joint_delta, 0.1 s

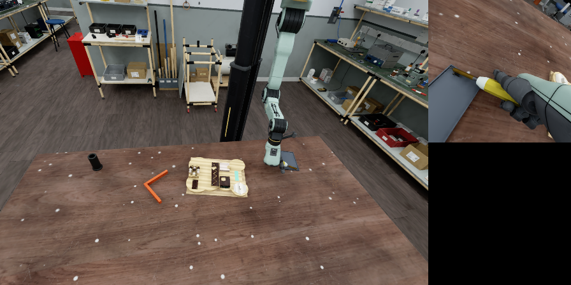R joints 62 7 94 2 -89 1, 311 -375 766, -17 40 -90, 42 -80 -43, 0, tips 80 114 95, 28 41 84, 6 39 70, -16 37 60. Torso joints 686. Base. Camera 408 -1215 1592, -37 64 -68, 82 57 9

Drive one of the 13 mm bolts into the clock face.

R495497506493496512500t498500501i500500498m500504499r500505498 B500500500
